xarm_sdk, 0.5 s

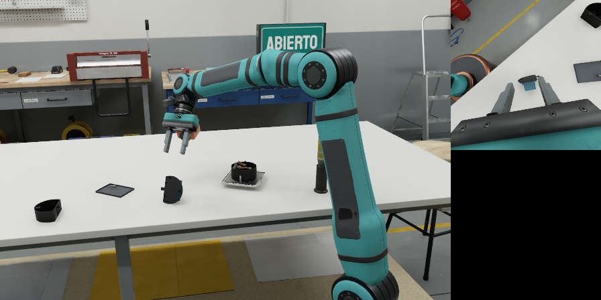R 511 472 175, -50 28 -82, 50 87 0, 50. Camera -814 509 607, 94 -15 -32, -16 -99 -2
arm.set_servo_cartesian([511.2, 471.9, 174.5, -179.9, -34.7, 150.3])
arm.set_gripper_position(384)

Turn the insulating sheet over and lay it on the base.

arm.set_servo_cartesian([526.3, 462.9, 86.1, -179.7, -55.2, 150.1])
